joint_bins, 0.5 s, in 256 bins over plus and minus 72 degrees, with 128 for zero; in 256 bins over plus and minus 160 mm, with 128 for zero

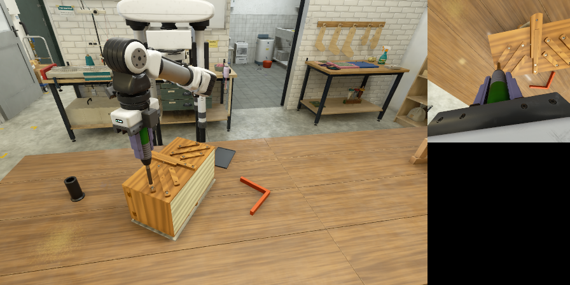R joints -23 95 65 62 -82 -114 82, 864 -69 1070, 0 0 -100, -86 50 0, 31. Torso joints 629. Base. Camera 1335 30 1380, -83 14 -54, 15 99 2

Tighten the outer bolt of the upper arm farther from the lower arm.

128 126 128 129 129 129 128 0 128 128 128 128
